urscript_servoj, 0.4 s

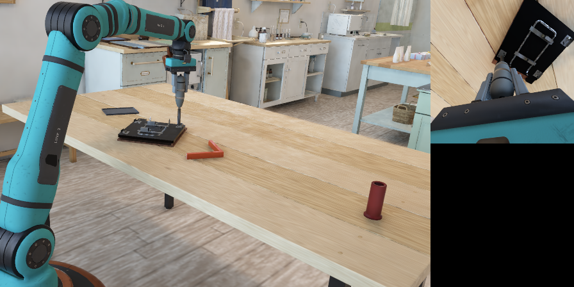R joints -15 18 81 0 82 -61, 811 194 932, 0 -1 -100, -97 26 0, 37. Base. Camera -368 -1021 1297, 72 62 -32, 67 -74 7
servoj([-0.2552, 0.3076, 1.4059, -0.0059, 1.4267, -1.0567])
rq_move(170)
set_base([0.000, 0.000, 0.0000])

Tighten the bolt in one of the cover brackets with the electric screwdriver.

servoj([-0.2529, 0.3088, 1.4169, -0.0014, 1.4138, -1.0595])
rq_move(194)
set_base([0.000, 0.000, 0.0002])
